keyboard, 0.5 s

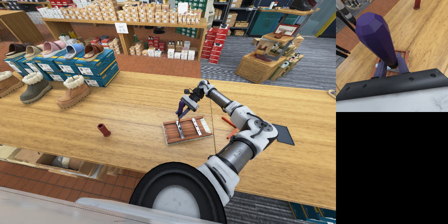R 70 546 439, -65 62 -44, -56 0 83, 27. Base. Head 9 50. Camera 697, 0 77 64, 100 0 0

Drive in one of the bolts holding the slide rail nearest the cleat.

> a6 w3 k1 l3 x27
